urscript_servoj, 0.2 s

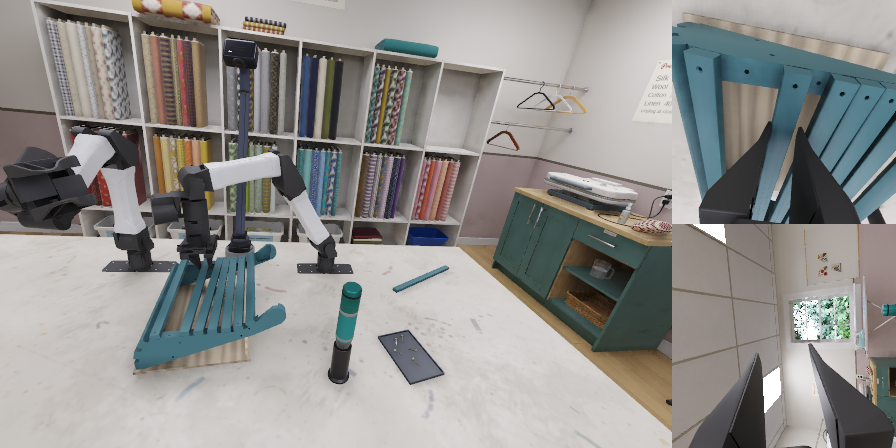R joints -7 3 121 -85 25 -42, 481 -210 389, 38 87 32, 11 30 -95, 44. L joints 65 33 67 81 99 69, 215 -65 98, 14 8 -99, -8 99 6, 24. Camera 990 135 556, -91 18 -37, 15 98 11
servoj([-0.1272, 0.0563, 2.1190, -1.4795, 0.4293, -0.7284]) # right
rq_move(106) # right
servoj([1.1333, 0.5711, 1.1636, 1.4176, 1.7265, 1.2104]) # left
rq_move(174) # left

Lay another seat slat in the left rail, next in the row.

servoj([1.1333, 0.5496, 1.1755, 1.4175, 1.7285, 1.2069]) # left
